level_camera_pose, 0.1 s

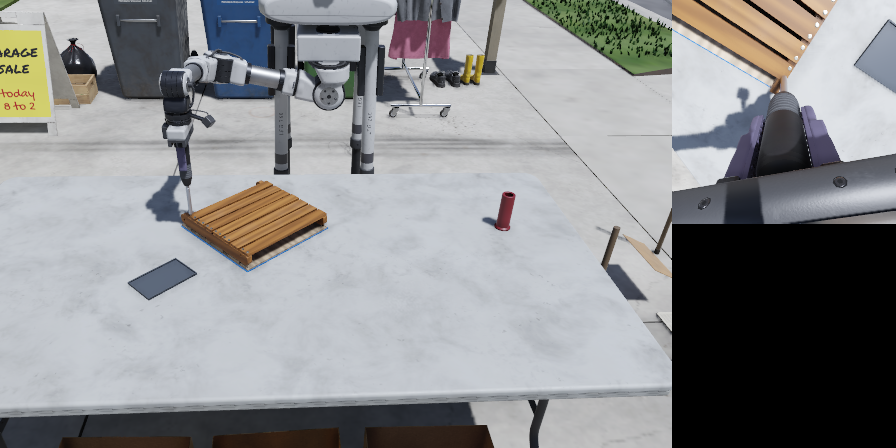R -398 743 1440, -1 100 0, 2 0 -100, 34. Base. Camera 1727, 1 54 84, 100 -2 0
R401686610499600500502500400034 B500500500

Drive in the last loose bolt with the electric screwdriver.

R401687610500600500502500400020
